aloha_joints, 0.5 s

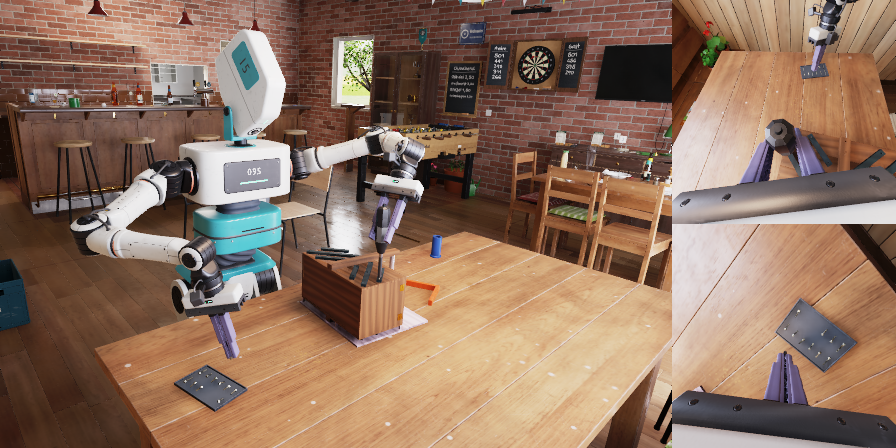R joints 63 56 -66 91 -97 80 79, 518 -290 840, 11 22 -97, -73 -64 -23, 2. L joints 115 35 -110 72 -45 66 133, 592 114 1068, 15 -55 -82, -96 -26 0, 34. Torso joints 339. Base. Camera 1385 -744 1457, -72 63 -30, 65 76 4
[2.002, 0.612, -1.927, 1.251, -0.784, 1.149, 2.330, 0.27, 1.103, 0.976, -1.144, 1.580, -1.688, 1.391, 1.379, 0.01, 0.339, 0.000, 0.000, 0.000]

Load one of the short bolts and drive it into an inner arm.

[1.995, 0.613, -1.929, 1.254, -0.785, 1.142, 2.327, 0.19, 1.043, 1.021, -1.081, 1.690, -1.599, 1.250, 1.102, 0.00, 0.339, 0.000, 0.000, 0.000]
